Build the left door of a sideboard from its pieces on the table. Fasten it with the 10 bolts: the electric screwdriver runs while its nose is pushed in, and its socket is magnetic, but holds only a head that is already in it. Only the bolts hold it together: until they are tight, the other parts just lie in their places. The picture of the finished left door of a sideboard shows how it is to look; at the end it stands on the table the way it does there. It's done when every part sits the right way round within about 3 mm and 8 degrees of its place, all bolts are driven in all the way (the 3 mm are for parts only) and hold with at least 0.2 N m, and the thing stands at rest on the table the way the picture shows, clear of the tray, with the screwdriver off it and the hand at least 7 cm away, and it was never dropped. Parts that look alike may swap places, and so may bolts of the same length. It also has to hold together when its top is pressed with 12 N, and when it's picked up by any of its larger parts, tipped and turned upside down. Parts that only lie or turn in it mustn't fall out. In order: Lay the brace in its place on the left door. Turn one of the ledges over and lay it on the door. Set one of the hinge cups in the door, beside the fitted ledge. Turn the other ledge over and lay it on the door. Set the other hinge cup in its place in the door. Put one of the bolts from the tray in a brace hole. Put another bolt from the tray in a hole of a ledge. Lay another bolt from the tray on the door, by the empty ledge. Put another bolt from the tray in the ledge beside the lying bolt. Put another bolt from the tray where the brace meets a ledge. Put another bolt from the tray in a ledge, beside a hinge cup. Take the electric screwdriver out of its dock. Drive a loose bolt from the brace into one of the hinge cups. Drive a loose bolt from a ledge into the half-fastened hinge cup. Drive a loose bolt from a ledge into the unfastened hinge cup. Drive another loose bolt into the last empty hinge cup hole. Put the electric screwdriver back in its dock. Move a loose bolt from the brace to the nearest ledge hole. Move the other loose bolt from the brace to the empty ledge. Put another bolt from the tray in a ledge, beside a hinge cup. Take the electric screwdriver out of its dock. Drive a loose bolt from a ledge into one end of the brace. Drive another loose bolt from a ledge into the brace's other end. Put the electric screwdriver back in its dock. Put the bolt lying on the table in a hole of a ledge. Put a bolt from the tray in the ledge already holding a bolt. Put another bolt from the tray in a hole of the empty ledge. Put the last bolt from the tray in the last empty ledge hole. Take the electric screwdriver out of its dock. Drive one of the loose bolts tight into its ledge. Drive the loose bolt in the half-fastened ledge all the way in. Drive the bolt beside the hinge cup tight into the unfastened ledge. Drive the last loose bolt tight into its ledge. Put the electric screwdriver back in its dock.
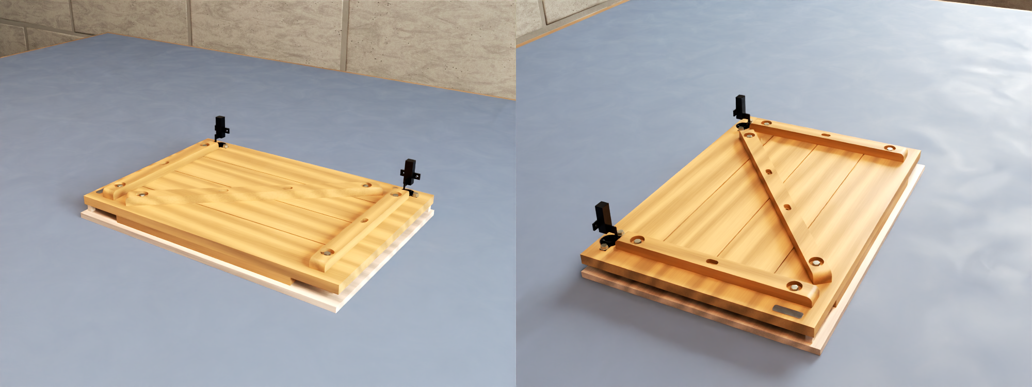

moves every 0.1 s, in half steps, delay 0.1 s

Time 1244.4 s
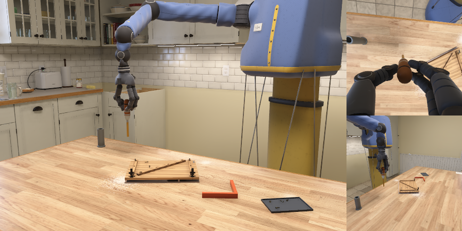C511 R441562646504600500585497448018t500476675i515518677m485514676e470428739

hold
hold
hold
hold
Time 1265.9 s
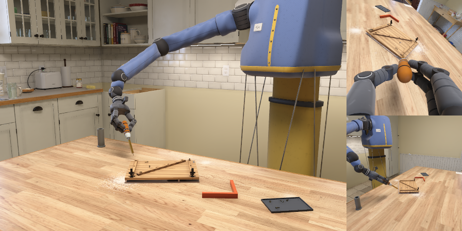C511 R439588642530561426418476448018t500476675i515518677m485514676e483481779

hold
hold
hold
hold
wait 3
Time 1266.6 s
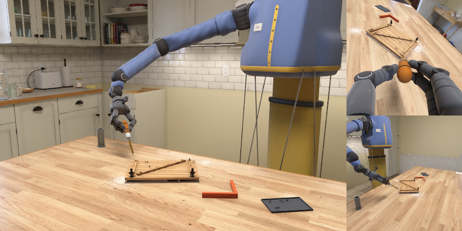C511 R439588642530561426418476448018t500476675i515518677m485514676e483481779

hold
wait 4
R504492495500498503500
R504488485501494508500
R506480471503488515500
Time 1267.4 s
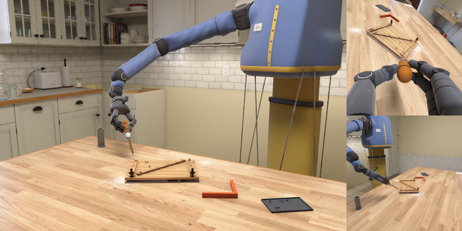C511 R439588641529562427419475446018t500476675i515518677m485514676e483481779

R507470454505480525500
R510462438507472535500e470456439
R516460425510466542500
R518458416511460543500
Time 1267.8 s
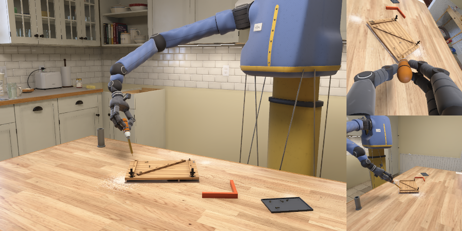C511 R440582630527570434437462433018t500476675i515518677m485513676e478475771

R517462410512456541500e467442389
R517466410514454540500
R520468410514452540500
R520468413513452537500
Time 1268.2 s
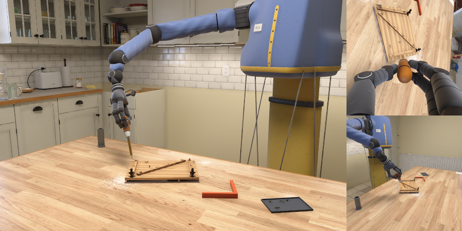C511 R444576611523583450477454414018t500476675i515518677m485513676e472462749

R521468409516450534500e496436351
R523468407517450532500
R521468406517448530500
R519474412520446527500
